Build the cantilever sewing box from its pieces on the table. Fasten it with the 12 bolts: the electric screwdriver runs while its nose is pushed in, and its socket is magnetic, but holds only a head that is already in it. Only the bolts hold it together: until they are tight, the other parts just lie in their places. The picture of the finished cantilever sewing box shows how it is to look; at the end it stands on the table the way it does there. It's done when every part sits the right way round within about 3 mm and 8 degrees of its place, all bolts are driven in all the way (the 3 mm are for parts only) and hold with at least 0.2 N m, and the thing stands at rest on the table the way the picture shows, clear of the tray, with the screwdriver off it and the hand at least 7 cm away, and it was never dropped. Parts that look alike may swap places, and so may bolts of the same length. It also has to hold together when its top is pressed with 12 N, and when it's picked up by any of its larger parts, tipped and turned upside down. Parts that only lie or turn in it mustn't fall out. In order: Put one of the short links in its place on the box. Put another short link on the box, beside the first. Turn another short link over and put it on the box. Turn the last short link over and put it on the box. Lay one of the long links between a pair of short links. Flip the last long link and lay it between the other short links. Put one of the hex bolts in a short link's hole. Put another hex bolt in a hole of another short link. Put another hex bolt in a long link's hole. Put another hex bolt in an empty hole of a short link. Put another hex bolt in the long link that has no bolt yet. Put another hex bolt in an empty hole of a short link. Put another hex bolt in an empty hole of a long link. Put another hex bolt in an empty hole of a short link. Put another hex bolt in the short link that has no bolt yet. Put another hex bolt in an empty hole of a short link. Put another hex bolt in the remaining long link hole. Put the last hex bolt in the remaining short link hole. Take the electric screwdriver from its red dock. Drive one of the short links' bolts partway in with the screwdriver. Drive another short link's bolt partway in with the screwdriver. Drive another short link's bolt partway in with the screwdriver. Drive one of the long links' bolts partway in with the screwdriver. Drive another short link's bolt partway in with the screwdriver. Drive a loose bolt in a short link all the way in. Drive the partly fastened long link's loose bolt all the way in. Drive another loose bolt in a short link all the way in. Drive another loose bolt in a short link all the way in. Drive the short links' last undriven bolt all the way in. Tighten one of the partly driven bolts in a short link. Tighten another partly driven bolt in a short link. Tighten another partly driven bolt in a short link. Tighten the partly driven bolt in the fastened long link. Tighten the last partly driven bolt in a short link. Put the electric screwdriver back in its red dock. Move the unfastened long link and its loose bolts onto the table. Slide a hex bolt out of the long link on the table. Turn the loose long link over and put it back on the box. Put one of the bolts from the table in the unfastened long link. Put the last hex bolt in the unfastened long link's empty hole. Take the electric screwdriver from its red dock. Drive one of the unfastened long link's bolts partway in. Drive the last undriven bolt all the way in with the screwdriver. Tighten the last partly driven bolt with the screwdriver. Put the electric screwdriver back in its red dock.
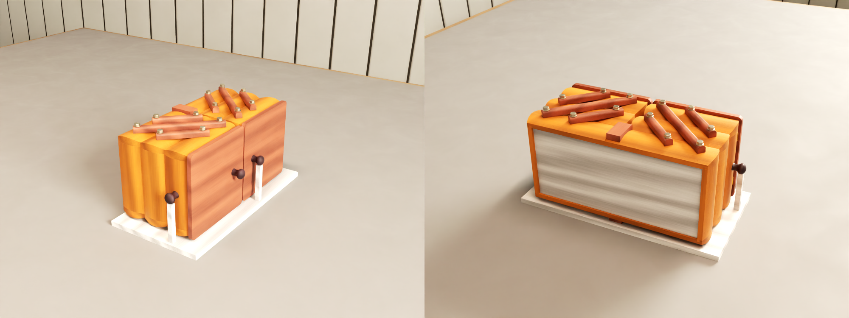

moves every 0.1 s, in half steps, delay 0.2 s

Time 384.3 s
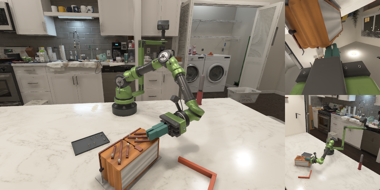C519 R504575353414515451549494413006e531518438

hold
hold
hold
hold
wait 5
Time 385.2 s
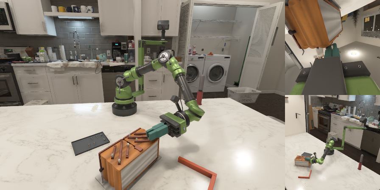C519 R504575353414514451549494413006e531519438

hold
hold
hold
hold
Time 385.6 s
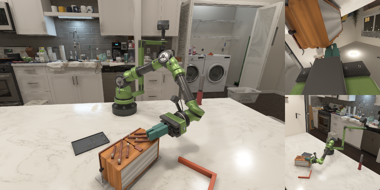C519 R504575353414514451549494413006e531519438

hold
hold
hold
hold
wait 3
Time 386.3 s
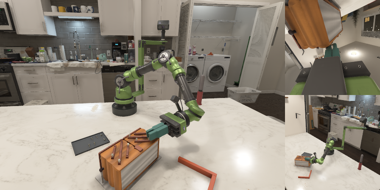C519 R504575353414514451549494413006e531519438

hold
hold
hold
hold
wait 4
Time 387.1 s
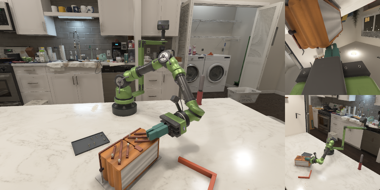C519 R504575353414514451549494413006e531519438

hold
hold
hold
hold
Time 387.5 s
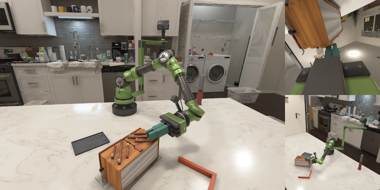C519 R504575353414514451549494413006e531519438

hold
hold
R500500500500500500515
R500500500500500500505
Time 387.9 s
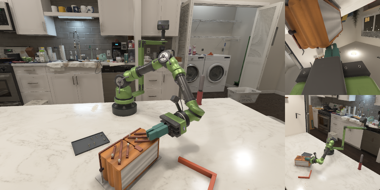C519 R504575353414514451549494413006e531519438

hold
hold
hold
hold
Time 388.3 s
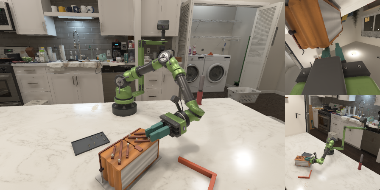C519 R504575353414514451549495413020e531519438

R500498500
R498488500
R498478500502502498500
R498480500504510491500
